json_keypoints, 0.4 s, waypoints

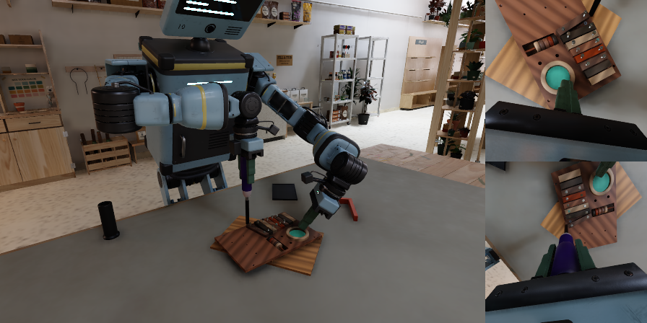R 409 -37 182, -1 0 -100, 100 -7 -1, 34. L 533 73 44, -34 -41 -85, -77 64 0, 0. Base. Camera 1022 -445 472, -80 51 -31, 55 83 -3
{"right": {"points": [409.6, -37.3, 301.6, 381.9, -35.1, 181.8, 435.7, -39.1, 181.4]}, "left": {"points": [574.5, 122.1, 145.7, 525.6, 79.5, 44.3, 540.9, 66.6, 44.3]}, "base": [0.0, 0.0, 0.000]}

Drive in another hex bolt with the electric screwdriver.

{"right": {"points": [409.8, -37.4, 301.2, 390.2, -35.4, 181.2, 430.3, -38.6, 181.3]}, "left": {"points": [572.5, 121.7, 137.4, 523.9, 80.1, 35.4, 539.4, 67.2, 35.3]}, "base": [0.3, 0.4, 0.000]}
